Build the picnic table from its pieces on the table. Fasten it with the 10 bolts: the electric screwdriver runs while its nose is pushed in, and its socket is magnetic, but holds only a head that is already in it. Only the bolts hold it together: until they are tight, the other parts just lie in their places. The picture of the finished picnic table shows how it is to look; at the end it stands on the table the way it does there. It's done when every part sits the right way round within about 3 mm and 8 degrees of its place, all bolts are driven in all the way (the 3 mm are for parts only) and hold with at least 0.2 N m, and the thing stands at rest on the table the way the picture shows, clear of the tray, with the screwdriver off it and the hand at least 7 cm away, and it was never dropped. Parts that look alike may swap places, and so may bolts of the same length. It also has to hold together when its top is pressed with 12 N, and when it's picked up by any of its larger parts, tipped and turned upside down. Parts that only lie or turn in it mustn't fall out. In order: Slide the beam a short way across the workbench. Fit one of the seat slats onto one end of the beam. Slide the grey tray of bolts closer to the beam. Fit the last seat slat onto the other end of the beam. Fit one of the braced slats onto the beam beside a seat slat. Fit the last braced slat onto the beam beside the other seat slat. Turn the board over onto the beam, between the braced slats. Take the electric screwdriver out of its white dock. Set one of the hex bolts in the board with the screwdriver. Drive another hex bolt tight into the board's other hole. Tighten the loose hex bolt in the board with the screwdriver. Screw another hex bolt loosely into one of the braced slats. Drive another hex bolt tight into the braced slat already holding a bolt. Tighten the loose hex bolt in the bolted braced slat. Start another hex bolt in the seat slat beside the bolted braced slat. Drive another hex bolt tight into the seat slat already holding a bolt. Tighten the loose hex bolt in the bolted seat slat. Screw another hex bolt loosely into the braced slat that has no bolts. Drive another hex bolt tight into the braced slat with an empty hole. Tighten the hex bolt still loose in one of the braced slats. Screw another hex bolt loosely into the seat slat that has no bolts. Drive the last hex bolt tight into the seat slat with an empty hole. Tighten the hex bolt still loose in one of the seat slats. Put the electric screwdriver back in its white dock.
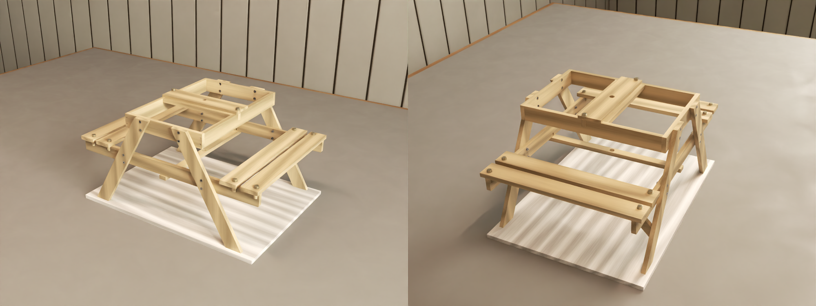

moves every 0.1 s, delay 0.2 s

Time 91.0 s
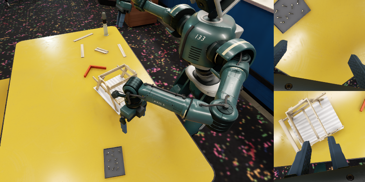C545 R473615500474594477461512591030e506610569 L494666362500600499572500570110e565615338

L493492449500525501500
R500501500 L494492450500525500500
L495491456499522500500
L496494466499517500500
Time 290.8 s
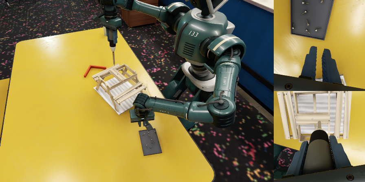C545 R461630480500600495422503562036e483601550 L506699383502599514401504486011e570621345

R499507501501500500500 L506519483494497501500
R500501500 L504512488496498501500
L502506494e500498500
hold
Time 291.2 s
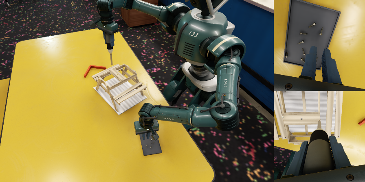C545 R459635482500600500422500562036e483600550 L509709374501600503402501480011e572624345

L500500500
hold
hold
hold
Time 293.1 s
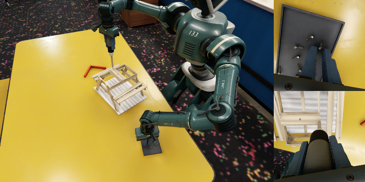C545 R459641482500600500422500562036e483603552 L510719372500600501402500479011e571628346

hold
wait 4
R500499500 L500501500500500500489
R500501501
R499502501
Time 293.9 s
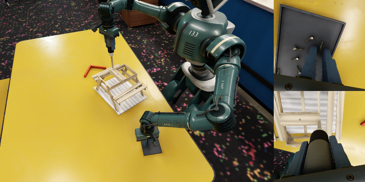C545 R459641482500600500422500562036e483603552 L510720372500600501402500479011e570628346

R499503500
R500503500
R500504500
R499504500 L499501502
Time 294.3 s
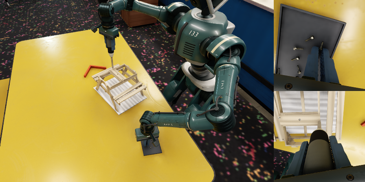C545 R459642482500600499422500562036e483603552 L510720372500600501402500479006e570628346

R499504500 L498500506
R500503500 L498500509
R501503500 L497500509
L498499506500500500515
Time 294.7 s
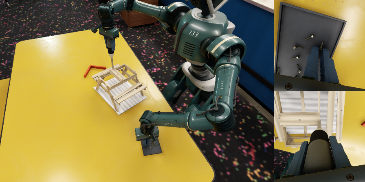C545 R459642482500600500422500562036e483604552 L509720373500600501402500479006e570628347

R500503501 L499499503500500500506
R500503502
hold
R499504501 L499500498
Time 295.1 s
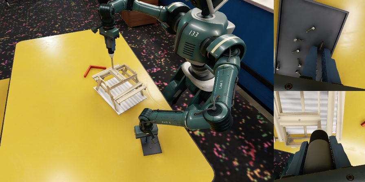C545 R459643482499600500422500562036e483604552 L509719376500600501402500479015e568629347

L499500494
L500500490
L502500490
R500503500 L502500491
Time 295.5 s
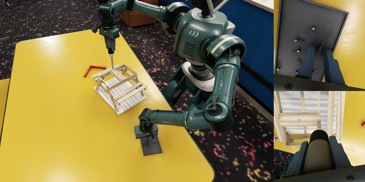C545 R459643483500600499422500562036e484604553 L509719375500600501402500479013e569629347

L501501493
R500503501501500500500 L500502495
hold
hold
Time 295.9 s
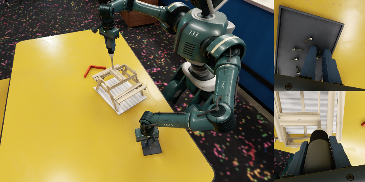C545 R459643482500600499422500562036e483604552 L509719371500600501402500479012e571628346

hold
hold
hold
hold
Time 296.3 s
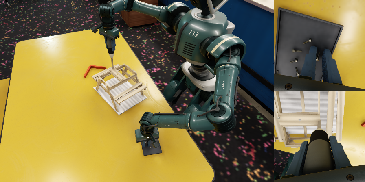C545 R459643482500600499422500562036e484604553 L509720371500600501402500479012e571628346

hold
L500500499
R500504500 L500500498500500500488
hold
L500500500
R499504501
hold
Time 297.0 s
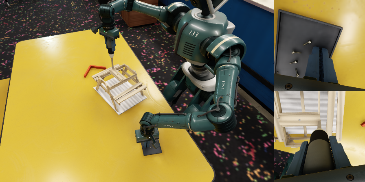C545 R459643482499600500422500562036e483604552 L510720370500600501402500479002e571628346

hold
R500504501
hold
hold
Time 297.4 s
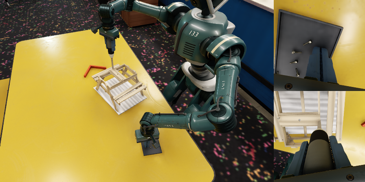C545 R459643482500600500422500562036e483604552 L510720370500600501402500479001e571628346

R499504501 L500491500e500493499
L500479501501501500500
L500466503506503499500
L500455506511506498500
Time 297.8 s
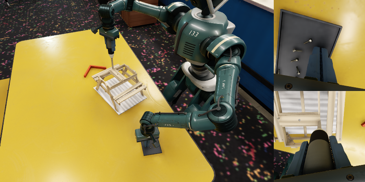C545 R459643482500600500422500562036e483604552 L510715370500600501402500479001e572626345

L499448509514508498500
R500504501 L500447511516510498500
L499446512517510499500e508485497
L499444512517510499500
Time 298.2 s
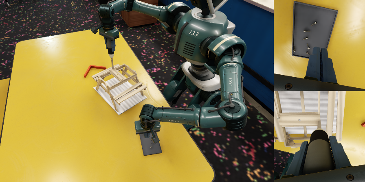C545 R459643482500600500422500562036e483604552 L510697373502598517401504489001e577621343

L499444512517509500500
L500445512518509500500
L500449511516508501500
L499457509514507501500
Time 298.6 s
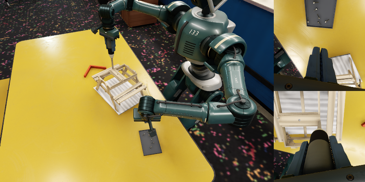C545 R459644482500600499422500562036e483603553 L510672378506591541400505505001e580615342

R500504501 L499469507510505501500
L500480505507503501500
L500489503
R500504500
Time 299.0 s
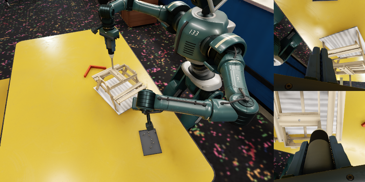C545 R459644482500600499422500562036e483603553 L510655382509582557401501515001e580613342

hold
hold
hold
hold
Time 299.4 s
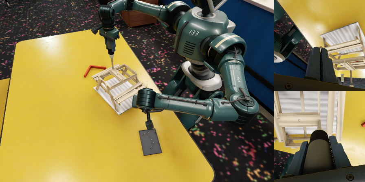C545 R459644482500600500422500562036e483603552 L510654382509581558401500515001e580613342

R500504500
hold
hold
R500504501
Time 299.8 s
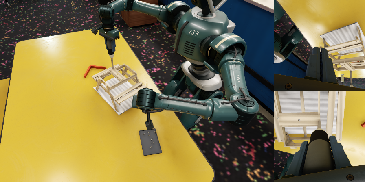C545 R459644482499600500421500562036e483603552 L510654382509581558401501515001e580613342

hold
hold
hold
hold
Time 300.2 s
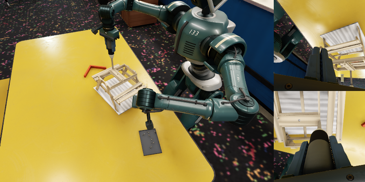C545 R459644482499600500422500562036e483603552 L510654382509581558401501515001e580613342

hold
hold
R500502500
R499499501
R502498500501500502500
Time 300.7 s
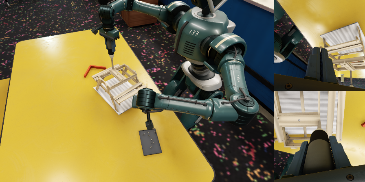C545 R459644482499600500422500562036e483604552 L510654382509581558401501515001e580613342

R508500498502500506500
R513501496504500511500
R517503494505500513500
R517504494506500514500
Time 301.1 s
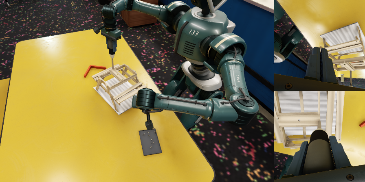C545 R462643482493600502422494562036e483603552 L510654382509581558401501515001e580613342

R517505494506500514500
R516506494505500513500
R513506495504500511500 L500500500
R509504497503500507500
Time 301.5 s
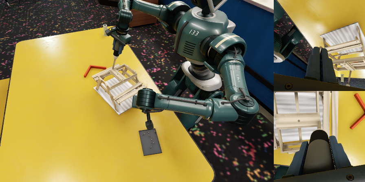C545 R470645479471595509426472561036e483600549 L510654382509581558401501515001e580613342

hold
R502498500500500500500e501495500
R503493500
R506486498499501499500e503485498
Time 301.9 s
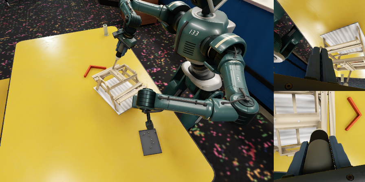C545 R473646478462592513429462559036e482599545 L510654382509581558401501515001e580613342

R507481493498504498500e503481495
R505481486495509496500
R502485479492516493500
R501488475490521491500
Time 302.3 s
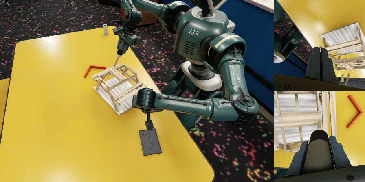C545 R475639475467594511432468566036e483593542 L510654382509581558401501515001e580613342

R501490473490523489500
R500490473490523489500
R500491475492523489500e498498484 L500500500501500500500
R500494478494521490500
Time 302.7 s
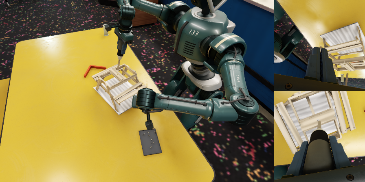C545 R476635465483598507451486586036e481593536 L510654382509581558401501515001e580613342

R500498481495517492500
R500503486497512494500
R500507493498506497500
R500507498
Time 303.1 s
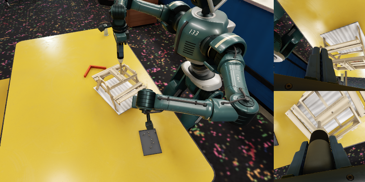C545 R476634456499600501478499598036e480593528 L510654382509581558401500515001e580613342

hold
hold
hold
hold
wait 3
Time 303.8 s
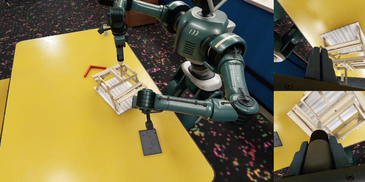C545 R476636455500600500479500598036e480594529 L510654382509581558401501515001e580613342

hold
R501500500
R502506500
R503511501
R503511501
R501507501
R500504501
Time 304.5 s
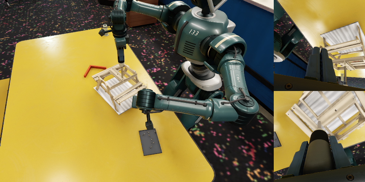C545 R477640455500600500479500598036e480596529 L510654382509581558401501515001e580613342

R500502500500498500500
R500502500500488500500
R500502500500476500500
R500502500500468500500e500502500
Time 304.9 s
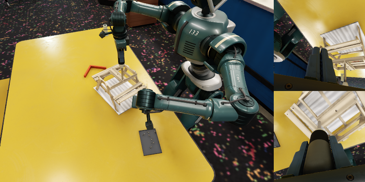C545 R476642455500600500472500596036e479597529 L510654382509581558401500515001e580613342

R499502500501465500500
R500501500501464500500
R501500500500464500500
R501500500500467500500
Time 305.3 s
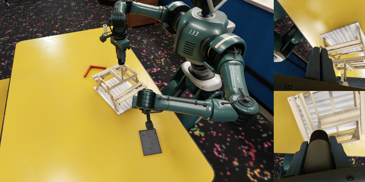C545 R476642455500600500434500575036e479598529 L510654382509581558401501515001e580613342

R501500501500476500500
R501500502500497500500e500498502
R499500502500518499500
R498500501501531499500
